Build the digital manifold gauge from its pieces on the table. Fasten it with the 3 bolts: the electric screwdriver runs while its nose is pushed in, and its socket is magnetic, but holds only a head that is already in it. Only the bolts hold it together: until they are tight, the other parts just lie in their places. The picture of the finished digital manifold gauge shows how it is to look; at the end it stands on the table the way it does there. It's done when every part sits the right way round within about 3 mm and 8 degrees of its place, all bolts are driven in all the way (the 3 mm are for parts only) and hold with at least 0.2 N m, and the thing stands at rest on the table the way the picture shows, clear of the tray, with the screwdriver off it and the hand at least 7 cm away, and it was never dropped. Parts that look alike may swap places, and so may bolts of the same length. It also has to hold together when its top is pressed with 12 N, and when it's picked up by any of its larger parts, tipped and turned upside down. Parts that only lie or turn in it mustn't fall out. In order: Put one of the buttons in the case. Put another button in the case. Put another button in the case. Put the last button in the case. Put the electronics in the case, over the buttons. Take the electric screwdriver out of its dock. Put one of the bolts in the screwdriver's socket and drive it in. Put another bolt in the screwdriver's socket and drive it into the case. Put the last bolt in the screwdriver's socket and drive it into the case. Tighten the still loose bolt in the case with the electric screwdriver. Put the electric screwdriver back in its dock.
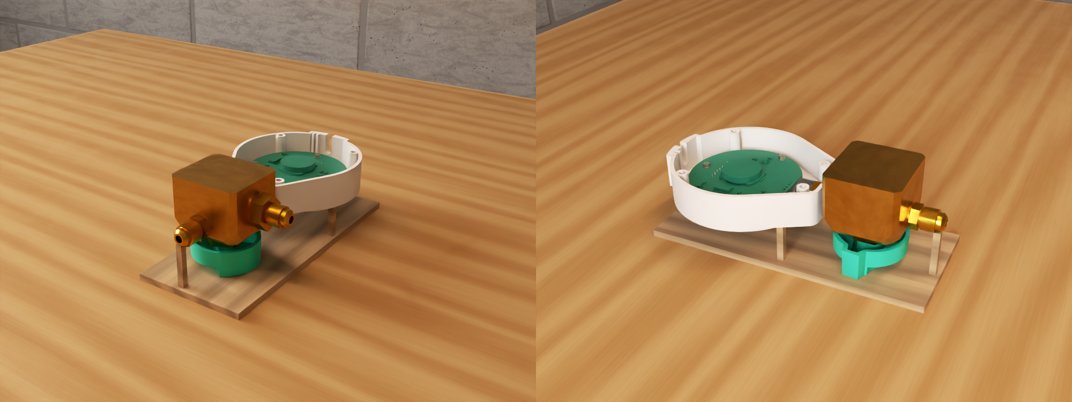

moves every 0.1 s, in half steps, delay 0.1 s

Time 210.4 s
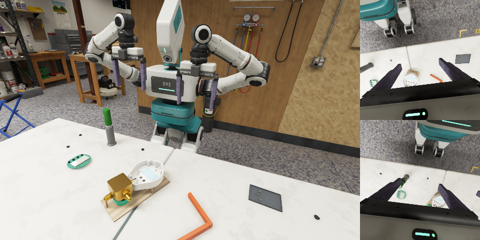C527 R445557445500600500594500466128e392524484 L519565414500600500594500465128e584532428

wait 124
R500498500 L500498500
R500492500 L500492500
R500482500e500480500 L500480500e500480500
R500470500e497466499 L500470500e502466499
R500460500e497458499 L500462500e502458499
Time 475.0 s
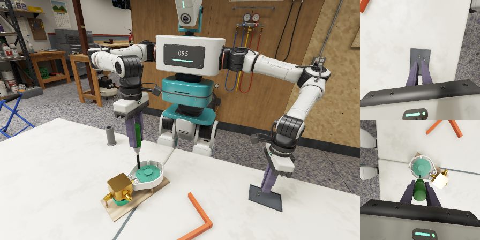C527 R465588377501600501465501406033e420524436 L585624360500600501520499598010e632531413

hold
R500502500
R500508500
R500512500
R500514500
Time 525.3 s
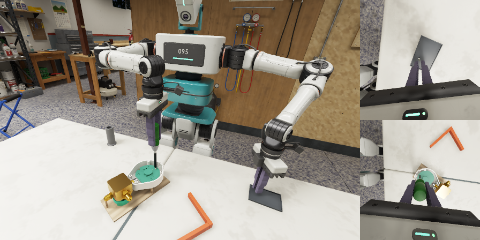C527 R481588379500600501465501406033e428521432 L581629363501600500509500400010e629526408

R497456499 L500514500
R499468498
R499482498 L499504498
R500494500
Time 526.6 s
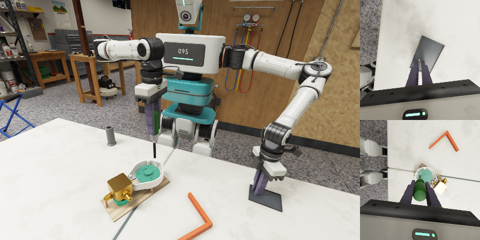C527 R481576380500600501465501406033e428516432 L581633364501600500510500401010e628527408

L500504500500500500503
L501504497500500500495
hold
hold
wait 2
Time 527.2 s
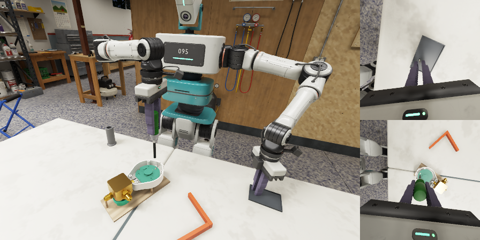C527 R481576380500600501465501406033e428516432 L581633364501600500510500401012e628527408

hold
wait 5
L503502501
L507500500
hold
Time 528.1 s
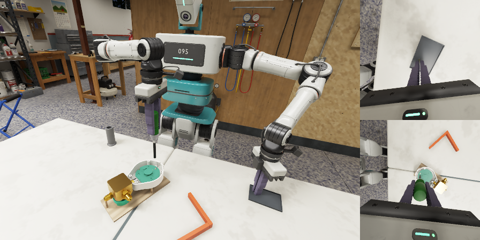C527 R481576379500600501465501406033e428516432 L581633364500600500510500401005e628527408

L505500501
L503500501
L500500500500500500495
L500500500
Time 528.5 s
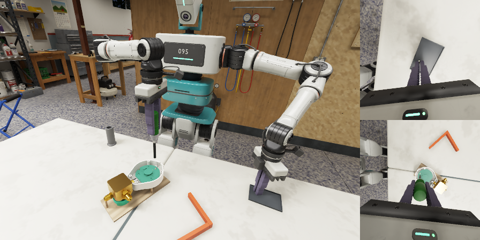C527 R481576379500600501465501406033e428516432 L583633364501600500510500401005e629527409

hold
hold
hold
hold
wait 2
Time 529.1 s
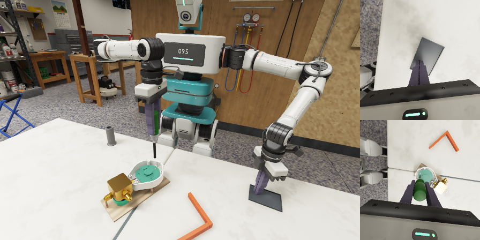C527 R481576379500600501465501406033e428516432 L583633364501600500510500401001e629527409

hold
hold
hold
hold
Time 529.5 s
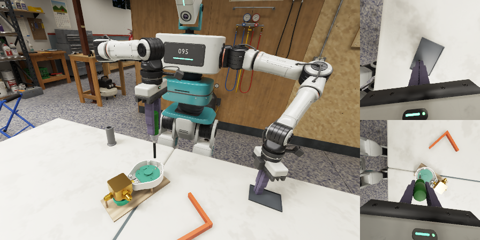C527 R481576379500600501465501406033e428516432 L583633364501600500510500401001e629527409

hold
hold
hold
hold
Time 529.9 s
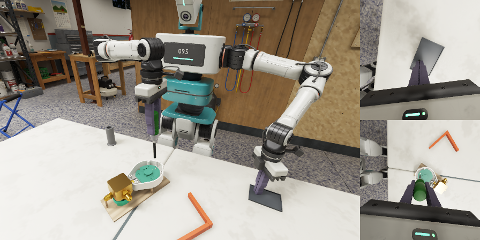C527 R481576379500600501465501406033e428516432 L583633364501600500510500401001e629527409

hold
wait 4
R509498499 L500496500
R518496499 L499488498
R535496500 L495480499501506502500
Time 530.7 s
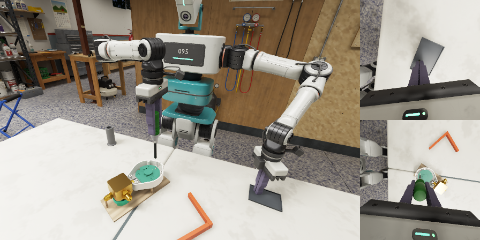C527 R482576379500600501466501406033e429516432 L583632364501600500510500401002e629527409

R550496503 L488476503501514506500
R559498505 L475478505503530512500
R557500506 L464482505504546519500
R546502503499500498500 L453488507503560524500
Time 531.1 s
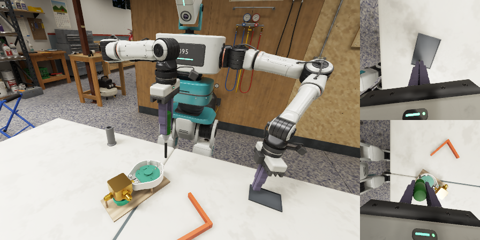C527 R493576380500600501465501406033e436516429 L578627364494600502493502400002e630526410

R532500502 L446492511499572531500
R518498503 L442492511495578535500
L439492511492578537500
L442490511486576539500
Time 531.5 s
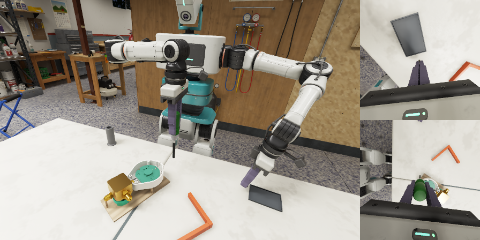C527 R499577381501600501465501406033e441516428 L566625366474596510442493419002e629527409

L444488512482574541500
L445490509477572544500
L445492509474572546500
L446492511469568546500
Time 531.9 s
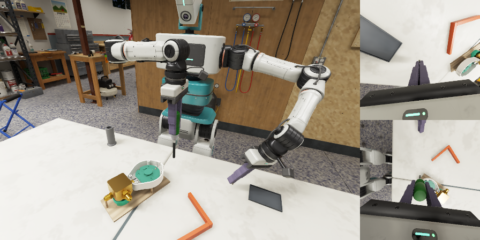C527 R499576381501600501465501406033e441516428 L554623369452586518416460464002e628530409

L444492512465566546500e488520491
R500498500 L443492513460562547500
L446492511459558548500
L448492514456556551500
